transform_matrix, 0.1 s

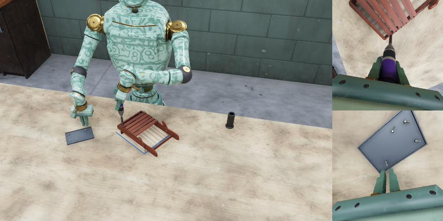R 514 -196 39, 0 0 -100, 20 -98 0, 9. L 519 21 212, 3 -35 -94, 100 7 1, 32. Base. Camera 1659 533 1214, -74 -17 -65, -22 98 0
right matrix: 0.981 0.196 -0.005 0.514 0.196 -0.981 -0.005 -0.196 -0.006 0.004 -1.000 0.039; gripper: 0.009
left matrix: -0.067 0.997 0.034 0.519 0.935 0.074 -0.347 0.021 -0.349 0.008 -0.937 0.212; gripper: 0.032
base: 0.000 0.000 0.000

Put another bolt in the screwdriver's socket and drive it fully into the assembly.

right matrix: 0.981 0.196 -0.005 0.514 0.196 -0.981 -0.005 -0.196 -0.005 0.004 -1.000 0.039; gripper: 0.010
left matrix: -0.069 0.997 0.026 0.518 0.937 0.074 -0.340 0.020 -0.341 0.001 -0.940 0.211; gripper: 0.000
